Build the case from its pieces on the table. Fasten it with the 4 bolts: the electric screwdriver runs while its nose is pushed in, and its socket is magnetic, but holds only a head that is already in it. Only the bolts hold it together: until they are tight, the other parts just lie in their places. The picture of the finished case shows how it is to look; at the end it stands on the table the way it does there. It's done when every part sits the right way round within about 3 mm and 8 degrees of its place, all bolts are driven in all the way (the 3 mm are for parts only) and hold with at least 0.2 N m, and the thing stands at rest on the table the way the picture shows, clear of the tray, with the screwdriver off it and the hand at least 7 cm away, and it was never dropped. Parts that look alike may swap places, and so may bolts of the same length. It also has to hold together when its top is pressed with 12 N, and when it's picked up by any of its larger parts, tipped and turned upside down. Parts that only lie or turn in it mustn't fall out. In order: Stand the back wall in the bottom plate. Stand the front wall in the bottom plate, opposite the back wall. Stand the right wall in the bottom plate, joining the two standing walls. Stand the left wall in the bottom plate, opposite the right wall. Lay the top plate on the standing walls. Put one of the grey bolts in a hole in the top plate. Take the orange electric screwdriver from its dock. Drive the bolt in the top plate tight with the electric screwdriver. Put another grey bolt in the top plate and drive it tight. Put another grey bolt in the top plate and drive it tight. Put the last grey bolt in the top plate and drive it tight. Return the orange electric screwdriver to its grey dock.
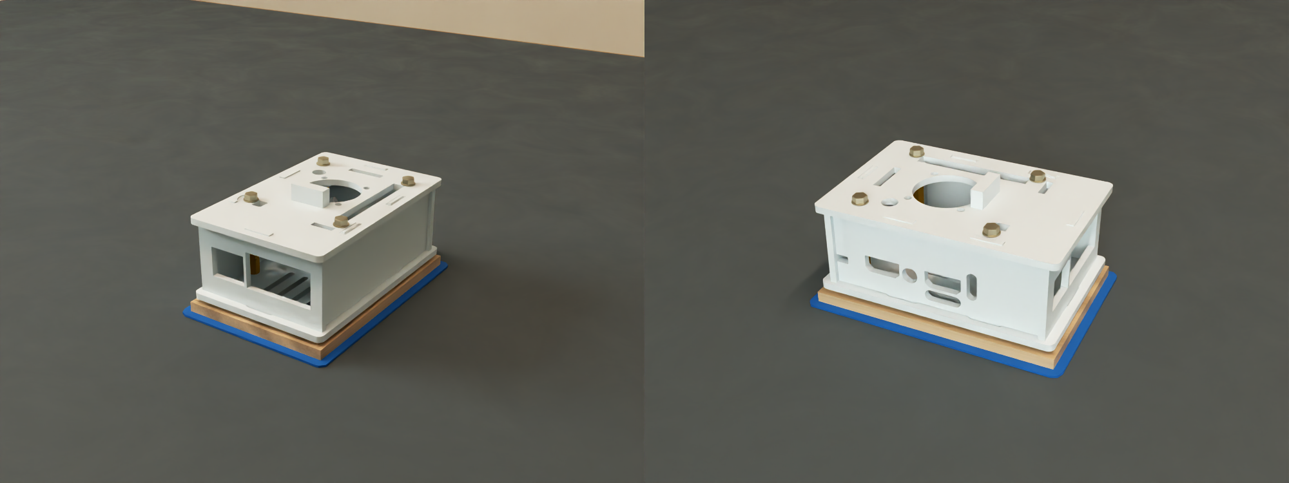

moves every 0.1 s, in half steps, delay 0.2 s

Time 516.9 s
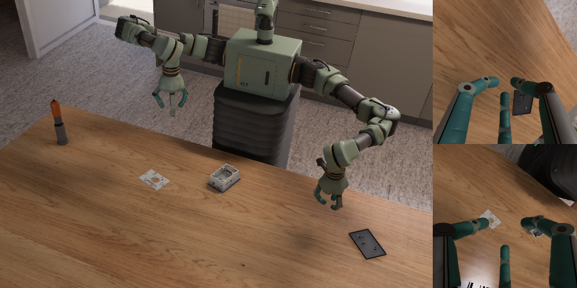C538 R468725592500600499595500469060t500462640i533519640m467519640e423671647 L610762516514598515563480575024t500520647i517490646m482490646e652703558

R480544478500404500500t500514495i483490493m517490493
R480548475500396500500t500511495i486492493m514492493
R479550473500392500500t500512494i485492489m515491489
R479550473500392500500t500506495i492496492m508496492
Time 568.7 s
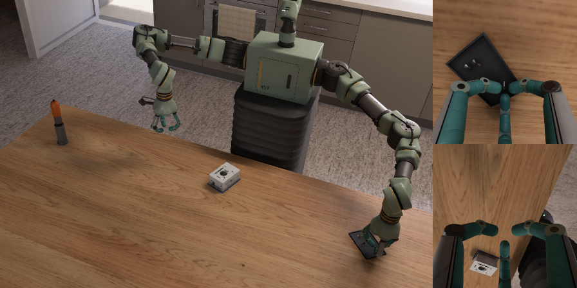C538 R460754599500600500565500576026t500479632i518510632m482510632e435686665 L648787486500600500597500524015t500516632i513492633m487493633e671715552

L501506502
hold
hold
hold
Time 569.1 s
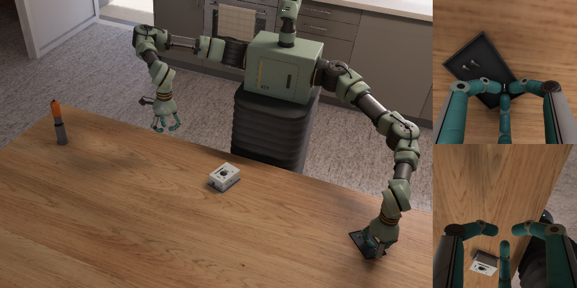C538 R460754599500600500565500576026t500479632i518510632m482510632e435686665 L648788486500600500597500524015t500515632i513492633m487493633e670715552

Lt500501501m499499500
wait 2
L502500503
L502498503t500502502m499499501
hold
L501500504
Lt500502502
Lt500496501i496503500m504502500
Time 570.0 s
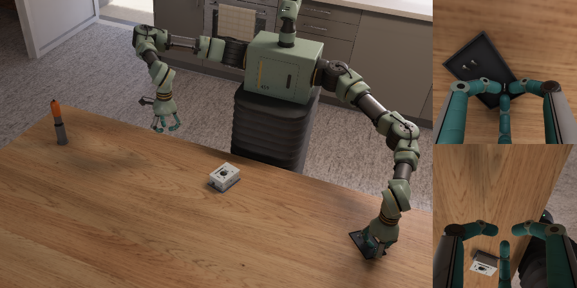C538 R460754599500600500565500576026t500479632i518510632m482510632e435686665 L647788486500600500597500524015t500516632i513492633m486492633e670715552

hold
Lt500495500m504503500
Lt500499500i498501499m502501499
Lt500497498i495502497m504503497
Lt500496497i493504495m507504495
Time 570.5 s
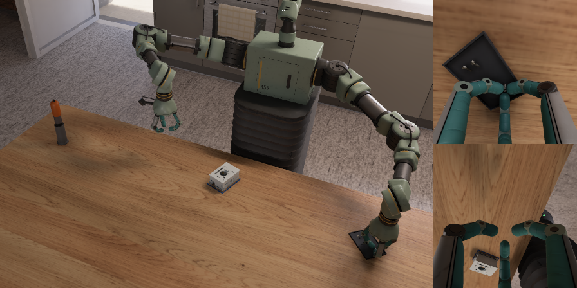C538 R460754599500600500565500576026t500479632i518510632m482510632e435686665 L647788486500600500597500524007t500511633i510495633m489494633e671715552

Lt500495497i493504495
Li495503497
L501494502
L501488502m505503497
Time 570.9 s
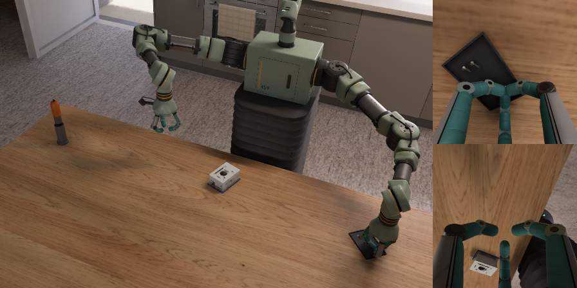C538 R460754599500600500565500576026t500479632i518510632m482510632e435686665 L648788486500600500597500524001t500509631i507496631m492496631e671715552

L501480502
L501476502
L499474503
L499476503
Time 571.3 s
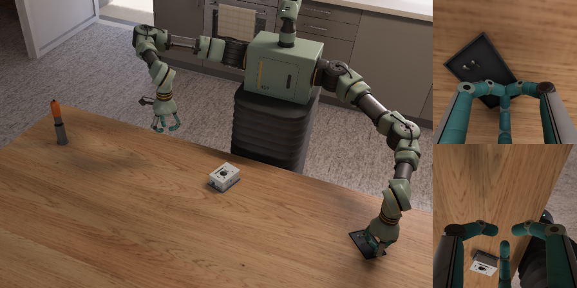C538 R460754599500600500565500576026t500479632i518510632m482510632e435686665 L648787486500600500597500525001t500509631i506496631m492496631e671715552

L499480503
hold
Lm505503496
hold
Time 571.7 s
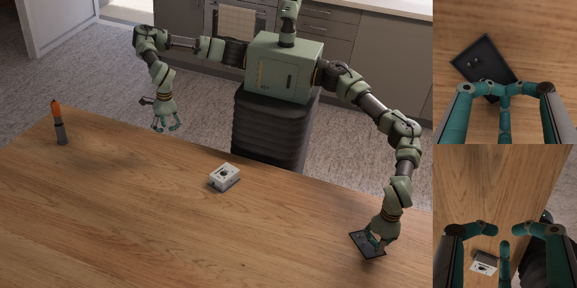C538 R460754599500600500565500576026t500479632i518510632m482510632e435686665 L648783486500600500597500524001t500509631i506496631m492496631e671713552

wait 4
L498492504
L495480506
L487462509
L477442516500502500500
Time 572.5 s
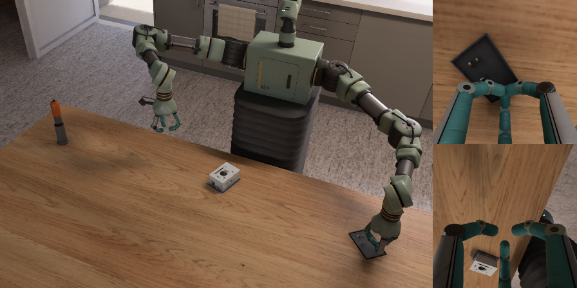C538 R460754599500600500565500576026t500479632i518510632m482510632e435686665 L648783486500600500597500524001t500509631i506496631m492496631e672713552

L463426523500508500500
L445420530500514500500
L428424540500522500500
L410442549501532502500
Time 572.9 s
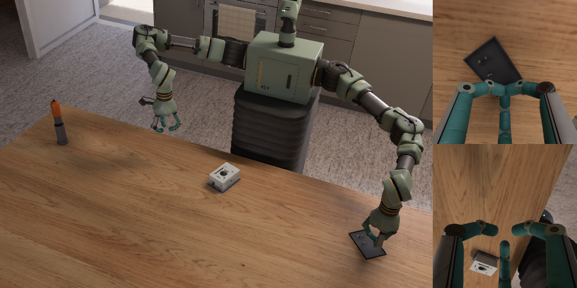C538 R460754599500600500565500576026t500479632i518510632m482510632e435686665 L644775488500600500597500523001t500509631i506496631m492496631e673708553

L396460557501540502500
L386476564501548502500
L377488568501552502500
L373494570501554502500
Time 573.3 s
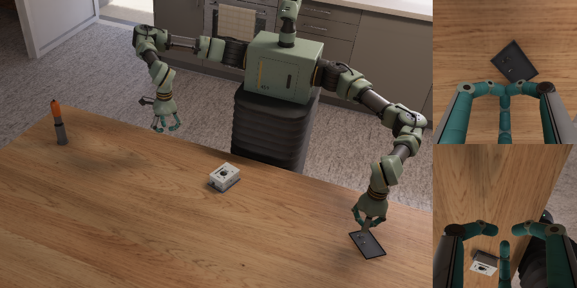C538 R460754599500600500565500576026t500479632i518510632m482510632e435686665 L631767495500600500600500507001t500509631i506496631m492496631e672705552

L372498568502556503500t500497499m506503496
L372498571502556503500
L373498570502556503500
L374498571499556503500e432496471
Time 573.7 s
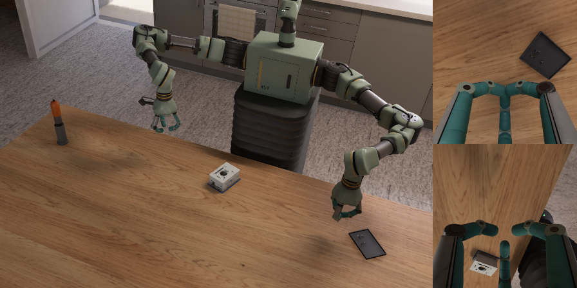C538 R460754599500600500565500576026t500479632i518510632m482510632e435686665 L612766505499600501598501479000t500508631i506496631m492496631e666705549

Re501498497 L377498572499556503500
L376498570499556503500e419496470
L376500570501556504500
L374496571501556504500m506503495
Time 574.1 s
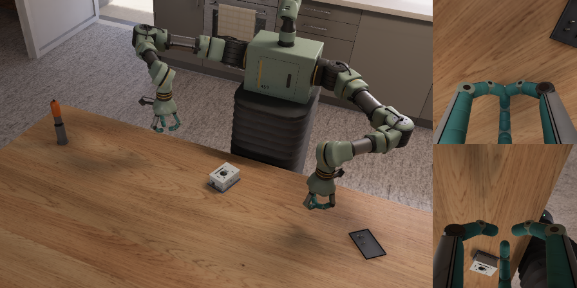C538 R460754599500600500565500576026t500479632i518510632m482510632e435686665 L592766515498600501587502451000t500508631i506496631m492496631e656705544

L373494573501556504500
L374496574499556503500
L374496574499556503500
L374496574499558503500
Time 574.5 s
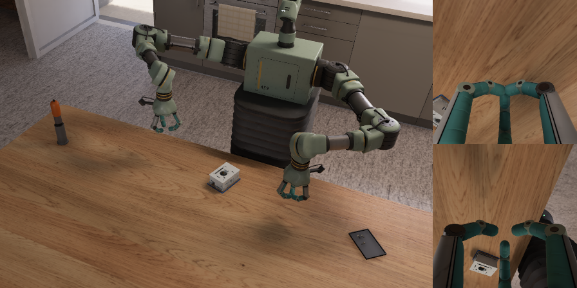C538 R460754599500600500565500576026t500479632i518510632m482510632e435686665 L573766526497600502569504428000t500508631i506496631m492496631e642705540

L372498575501558504500
L372500575499556506500
L374500574499556506500
L376500573499556506500
